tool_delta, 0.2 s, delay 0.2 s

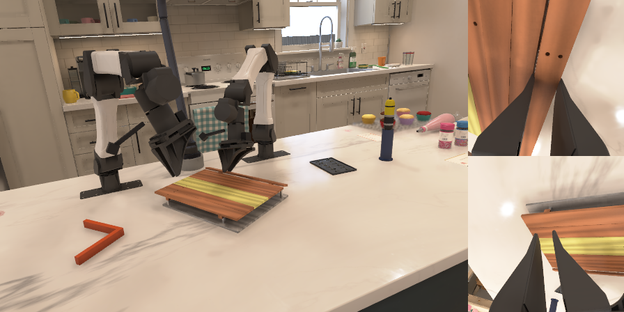R -154 250 699, 40 92 -1, -66 30 69, 14. L -48 363 1010, -4 93 -36, 60 31 74, 22. Camera 412, -2 30 95, 100 7 0

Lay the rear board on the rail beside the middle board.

R500500500 L500500500500500500515
